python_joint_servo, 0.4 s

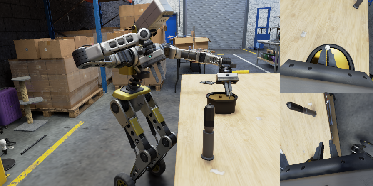R joints 119 75 -95 125 -90 89 -71, 408 -299 257, 43 0 -90, -78 -50 -37, 19. L joints 73 41 -75 88 -95 53 168, 574 102 107, 38 -53 -76, -81 -58 0, 5. Torso joints 328. Base. Camera 970 -1031 467, -66 70 -28, 74 67 -6
right.servo_j([2.078, 1.316, -1.654, 2.175, -1.565, 1.547, -1.241])
right.gripper.move(0.019)
left.servo_j([1.266, 0.716, -1.307, 1.540, -1.667, 0.923, 2.937])
left.gripper.move(0.005)
torso.move(0.328)
base.move(0.000, 0.000, 0.000)

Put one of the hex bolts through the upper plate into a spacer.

left.servo_j([1.250, 0.726, -1.310, 1.543, -1.676, 0.907, 2.937])
